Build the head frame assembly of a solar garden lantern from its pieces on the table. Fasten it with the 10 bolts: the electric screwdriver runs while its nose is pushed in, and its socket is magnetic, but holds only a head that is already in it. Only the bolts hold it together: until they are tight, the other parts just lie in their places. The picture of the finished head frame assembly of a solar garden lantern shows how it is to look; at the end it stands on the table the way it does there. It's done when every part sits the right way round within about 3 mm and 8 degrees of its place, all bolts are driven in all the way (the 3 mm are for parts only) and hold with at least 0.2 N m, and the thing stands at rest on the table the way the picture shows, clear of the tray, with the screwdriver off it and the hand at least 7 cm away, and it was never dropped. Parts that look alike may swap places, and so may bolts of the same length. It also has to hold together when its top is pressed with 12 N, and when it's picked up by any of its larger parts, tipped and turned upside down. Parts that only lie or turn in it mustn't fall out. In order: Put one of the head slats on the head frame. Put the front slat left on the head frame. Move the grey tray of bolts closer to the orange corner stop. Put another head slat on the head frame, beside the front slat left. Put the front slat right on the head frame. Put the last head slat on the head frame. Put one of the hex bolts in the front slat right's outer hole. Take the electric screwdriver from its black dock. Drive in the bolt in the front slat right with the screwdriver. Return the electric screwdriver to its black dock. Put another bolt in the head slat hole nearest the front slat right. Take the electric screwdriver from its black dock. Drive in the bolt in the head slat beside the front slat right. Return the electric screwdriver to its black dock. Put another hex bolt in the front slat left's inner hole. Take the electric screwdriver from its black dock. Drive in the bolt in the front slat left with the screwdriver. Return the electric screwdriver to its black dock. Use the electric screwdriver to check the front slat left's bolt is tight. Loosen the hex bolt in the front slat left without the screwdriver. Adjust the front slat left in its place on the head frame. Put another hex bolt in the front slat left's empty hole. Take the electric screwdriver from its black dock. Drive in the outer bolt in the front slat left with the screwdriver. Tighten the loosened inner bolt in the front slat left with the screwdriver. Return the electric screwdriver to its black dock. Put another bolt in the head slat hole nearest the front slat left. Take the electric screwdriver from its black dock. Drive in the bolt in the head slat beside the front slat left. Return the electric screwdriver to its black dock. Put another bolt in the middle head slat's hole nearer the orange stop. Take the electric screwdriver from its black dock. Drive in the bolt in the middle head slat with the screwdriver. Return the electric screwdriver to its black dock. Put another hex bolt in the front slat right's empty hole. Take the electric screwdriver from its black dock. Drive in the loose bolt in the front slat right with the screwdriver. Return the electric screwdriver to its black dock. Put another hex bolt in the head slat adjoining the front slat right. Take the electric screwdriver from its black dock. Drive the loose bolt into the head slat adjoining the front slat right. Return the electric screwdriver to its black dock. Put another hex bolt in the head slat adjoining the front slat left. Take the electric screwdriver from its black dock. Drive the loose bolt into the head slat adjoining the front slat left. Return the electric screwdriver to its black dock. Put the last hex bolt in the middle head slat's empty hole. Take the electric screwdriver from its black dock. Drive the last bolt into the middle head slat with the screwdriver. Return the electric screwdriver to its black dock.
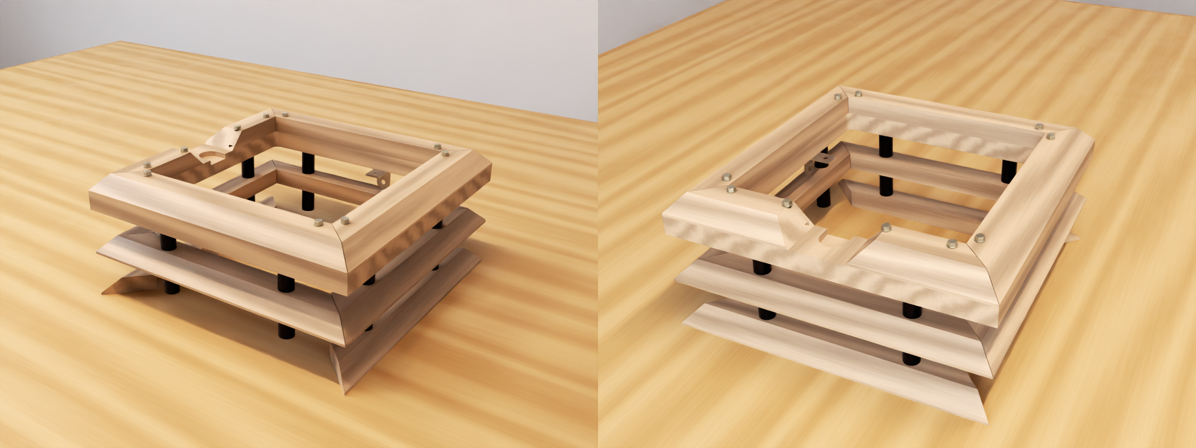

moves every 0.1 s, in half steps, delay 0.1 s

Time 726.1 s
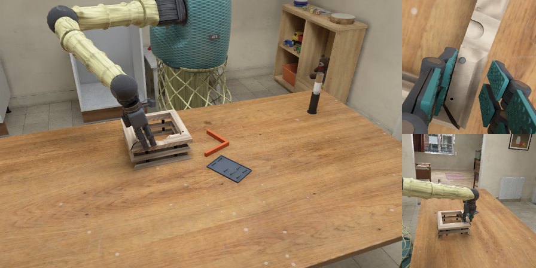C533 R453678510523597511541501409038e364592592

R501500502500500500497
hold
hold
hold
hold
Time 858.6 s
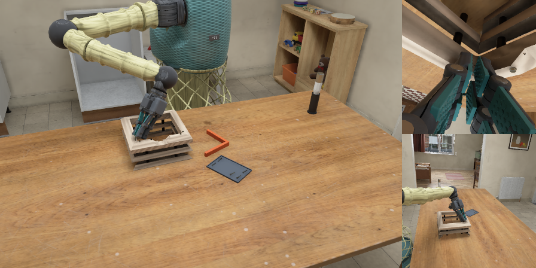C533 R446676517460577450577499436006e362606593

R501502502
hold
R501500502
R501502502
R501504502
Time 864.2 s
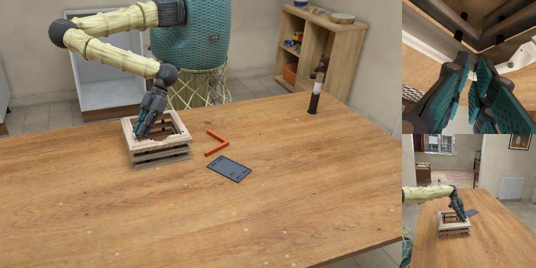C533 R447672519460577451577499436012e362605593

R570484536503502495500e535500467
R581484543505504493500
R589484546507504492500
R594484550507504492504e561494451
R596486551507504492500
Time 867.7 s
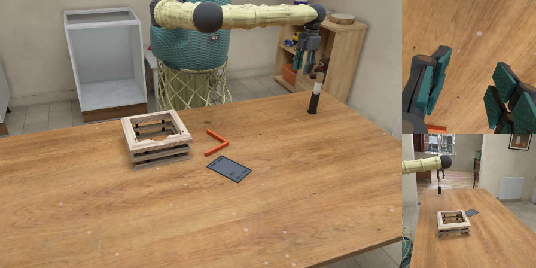C533 R618644610493600494556498417050e510581570

R574488538505502493500e558508530
R561490531503502495500
R551492525503502495500e539506525
R543502522503502495500
R535516518502502496505
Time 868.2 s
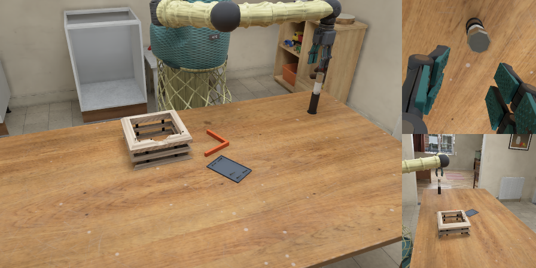C533 R636641620498600499554500416054e525582579

R522534511e516522507
R509556505502500499496
R501568502502500499500e502540496
R500570500
R501568502e503538497
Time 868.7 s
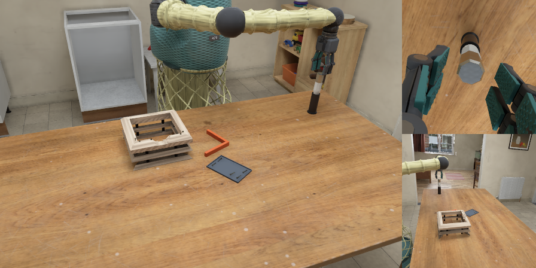C533 R642652623499600500553501415056e530589581

R503564500499500498494
R502556499e503532497
R500544497500500500497
R499530498
R498520501
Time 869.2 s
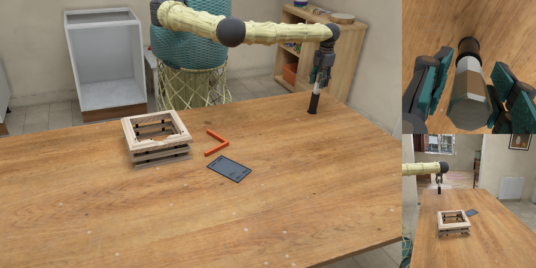C533 R642668623500600500553500415046e531598580

R500508500
hold
hold
hold
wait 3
R498500501500500500460
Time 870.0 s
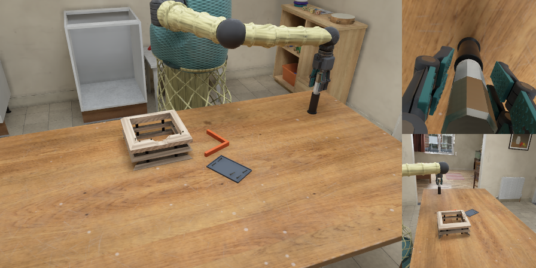C533 R642671623500600500553500415046e531599580

R498500501500500500460
R500498500500500500460
hold
hold
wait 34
R500492500
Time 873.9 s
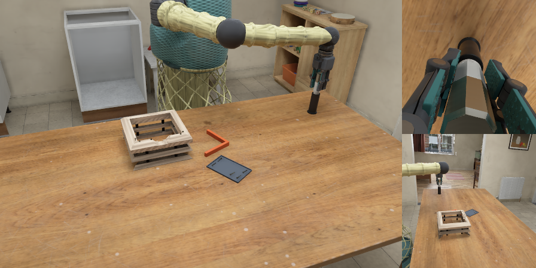C533 R642671623499600500553500415031e531599580

R500482500
R500464500e497486500
R501446502
R498426501e496466501
R497412503
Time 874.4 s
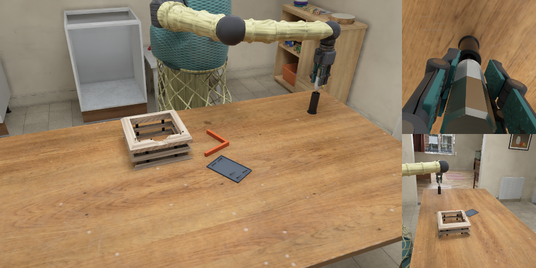C533 R642662623500600500553500415031e530595580

R496410501e494456502
R496412498
R491422495e487462497
R480432491500502500500
R461456480500504500500e461478477
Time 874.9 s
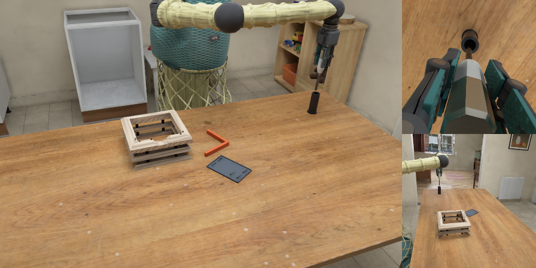C533 R640640622500600500553500415031e528584581

R441476468500506500500
R425488458500506500500e426496457
R415494453501506502500
R413500452501508502500e412504455
R411500451501508502500
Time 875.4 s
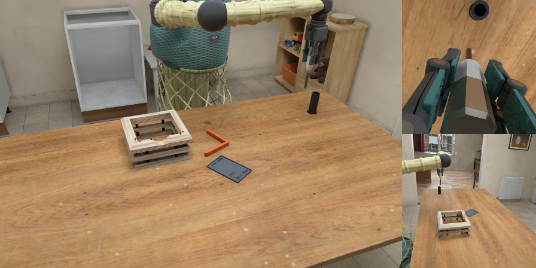C533 R622635612500600500548500412031e512580571

R409502451501508502500e406504463
R409498451501508502500
R407498452501508502500e402506468
R409496451500508500500
R407502452500508500500e399506477
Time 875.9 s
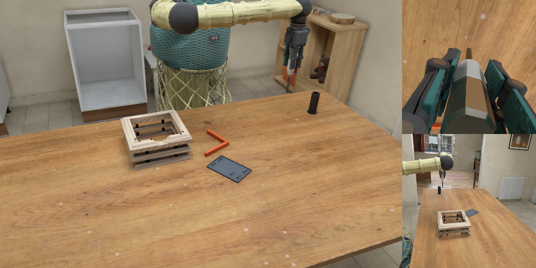C533 R598635599501600500542500409031e486580562

R404502449501508502500
R406500447501508502500e396510486
R408498446501508502500
R409496448501508502500e399508497
R410492446501508502500
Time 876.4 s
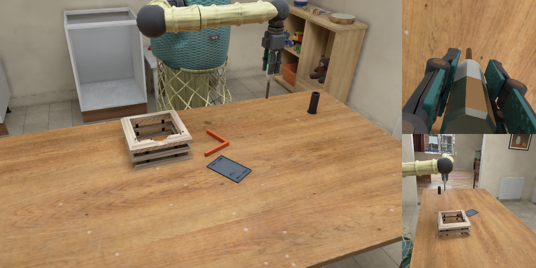C533 R573636585501600501535500406031e458582557

R409494448500508500500e400510504
R407494449498508501500
R406496450500510503500e400510514
R407498452501508502500
R409496451500508500500e403514520
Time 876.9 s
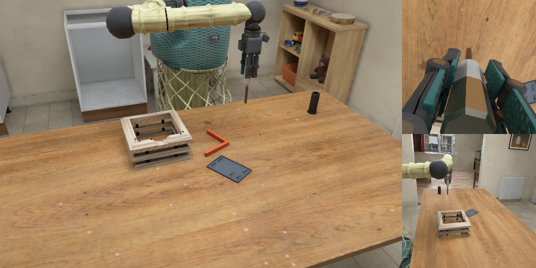C533 R548635571501600501527500404031e431584559

R410492449500508500500
R407496452501508502500e409510527
R406500450501508502500
R407496449500508500500e414514534
R410494449500508500500
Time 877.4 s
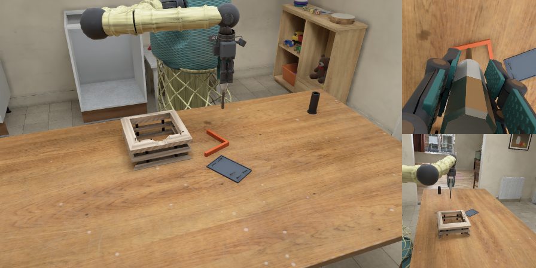C533 R523635558502600502520501402031e405587566

R412494448498508501500e426512536
R412494448498508501500
R410496449501508502500
R409498451501508502500e438514538
R409498448498508501500
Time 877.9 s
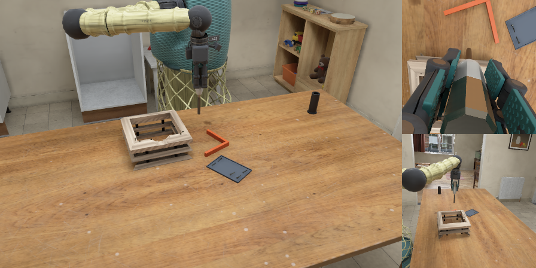C533 R498634544502600502513502401031e385590576

R410496446498508501500
R410494446500508500500
R410496449500508500500
R410498449498510501500e457516532
R411500451498508501500
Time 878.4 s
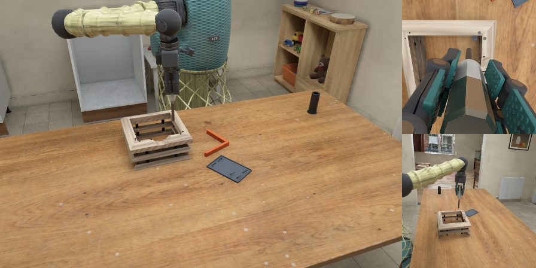C533 R473634529502600502505502400031e370593587

R415502453500508500500
R418500456500508500500
R423494459498508501500
R431492463500506503500e483510517
R442498470500504503500
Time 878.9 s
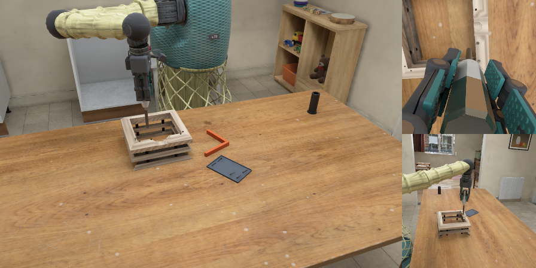C533 R450634517503600502498502400031e361596594

R453506474498504501500
R471516483
R484522493500502500500
R494520499
R501510502
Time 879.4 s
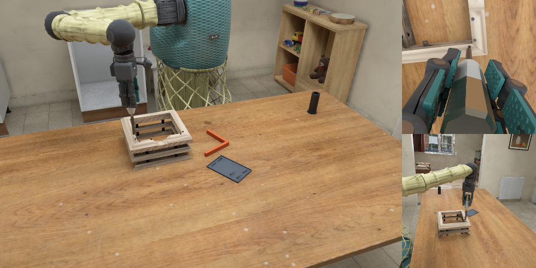C533 R441639512502600502495502400031e358598597

R504502502
R504498502
hold
hold
hold
hold
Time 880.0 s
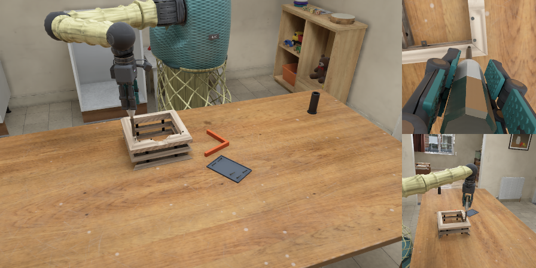C533 R441640512502600502495502400031e358598597

hold
hold
hold
hold
hold
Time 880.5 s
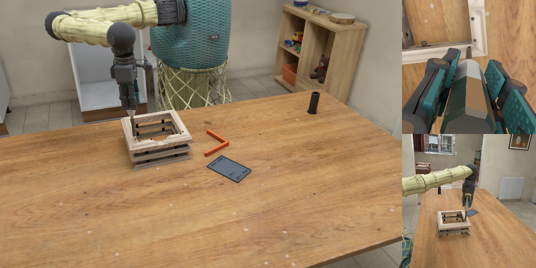C533 R441640512502600502495502400031e358598597

hold
hold
hold
hold
hold
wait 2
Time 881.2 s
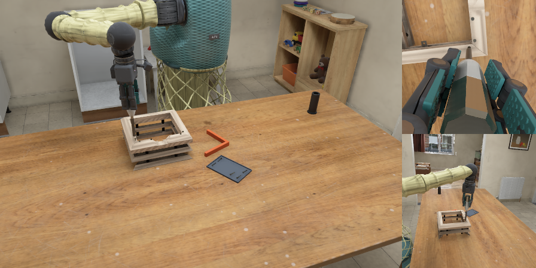C533 R441640512502600502495502400031e358598597

hold
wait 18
R501498502
R504504502
R504506502
R506506501
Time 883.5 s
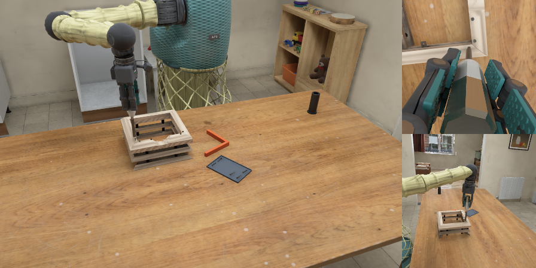C533 R441641512502600502495502400031e358598597

R503504500
R501504502
R501502502
R501502502
R501502502
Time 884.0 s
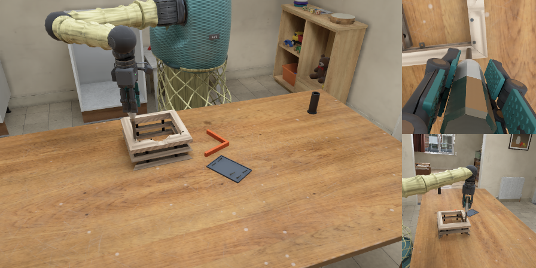C533 R441642511502600502495502400031e358599597

R501504502
R501506502
R500508500
R500508500
R501510502
R501510502
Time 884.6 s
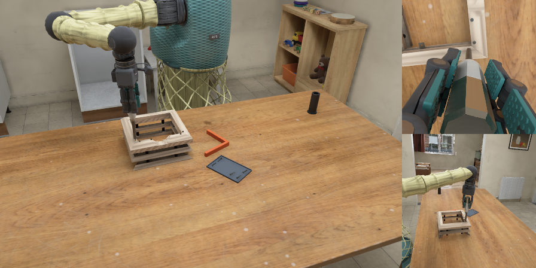C533 R441643512502600502495502400031e358599597

R501510502
hold
R501508502
hold
hold
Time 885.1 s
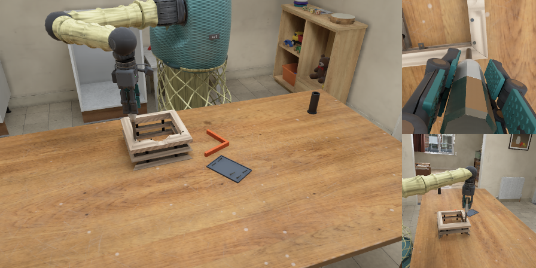C533 R441644512502600502495502400031e358599597

hold
hold
hold
hold
hold
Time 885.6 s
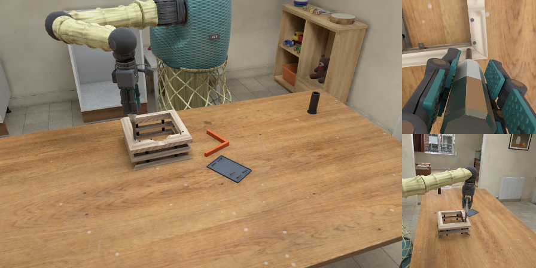C533 R441644512502600502495502400031e358599597

hold
hold
hold
R500508500
hold
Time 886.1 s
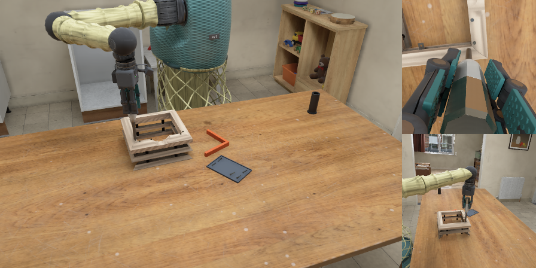C533 R441644512502600502495502400031e358599597

hold
hold
hold
R501508502
hold
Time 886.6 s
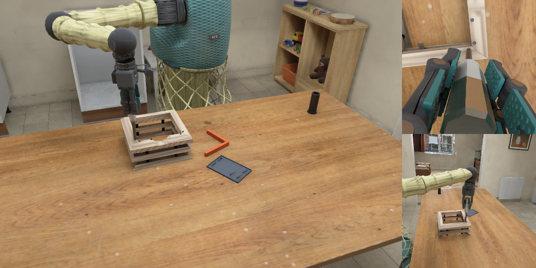C533 R441644512502600502495502400031e358599597

hold
hold
hold
hold
hold
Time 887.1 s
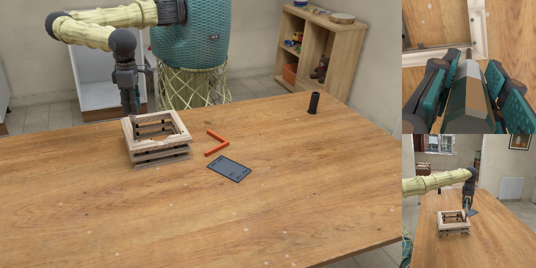C533 R441644512502600502495502400031e358599598

R500508500
hold
hold
R501508502
hold
